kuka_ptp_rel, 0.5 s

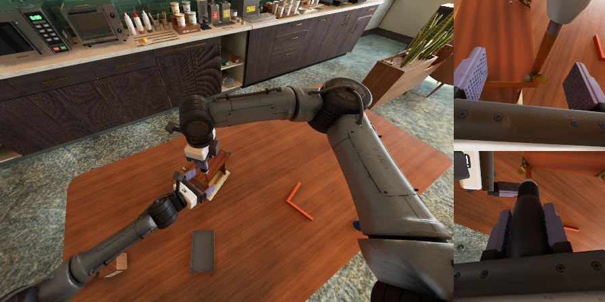R joints 99 30 -93 106 97 -89 28, 491 -89 358, 1 1 -100, 73 -69 0, 34. L joints 58 30 -88 106 14 -13 -133, 498 -64 211, 39 -88 -26, -92 -40 -1, 94. Torso joints 383. Base. Head -27 54. Camera 225 -33 763, 52 -27 -81, -45 -89 0

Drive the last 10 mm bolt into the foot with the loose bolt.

R: PTP_REL {A1 -0.59, A2 0.06, A3 -0.29, A4 0.18, A5 -0.63, A6 0.45, A7 0.09}
R: GRIP(0.0)
L: PTP_REL {A1 -0.03, A2 0.04, A3 0.01, A4 0.08, A5 -0.01, A6 -0.05, A7 0.00}
